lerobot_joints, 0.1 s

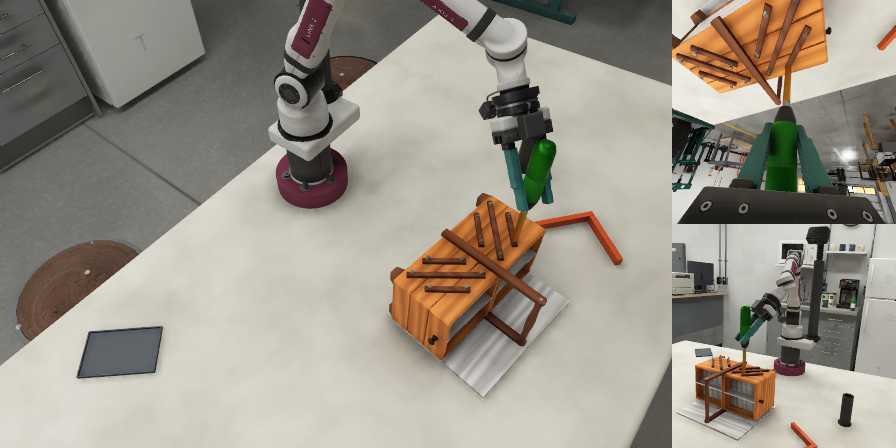R joints -13 17 100 -61 48 66, 507 -4 284, 56 -37 -74, 56 83 0, 32. Camera 645 -603 921, -44 45 -78, 77 64 -6
{"j1.pos": -13.0, "j2.pos": 17.3, "j3.pos": 100.5, "j4.pos": -60.7, "j5.pos": 47.9, "j6.pos": 66.3, "grip.pos": 41}

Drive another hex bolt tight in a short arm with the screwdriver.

{"j1.pos": -13.0, "j2.pos": 17.5, "j3.pos": 100.6, "j4.pos": -60.9, "j5.pos": 47.7, "j6.pos": 66.7, "grip.pos": 2}
